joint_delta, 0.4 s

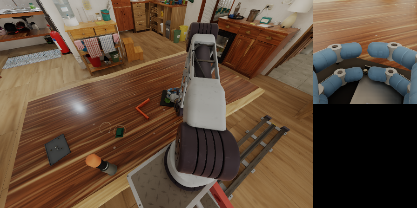R joints 43 67 135 163 98 -99, 723 -313 797, 88 -43 -22, -43 -90 4, 6, tips 18 -11 130, 18 11 130, -18 12 131, -18 -11 131. Torso joints 407. Base. Head -34 50. Camera 277 147 1373, 53 -36 -77, -56 -83 0

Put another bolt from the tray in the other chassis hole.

R500497502500499500501t500500500i500500500m500500500r500499500
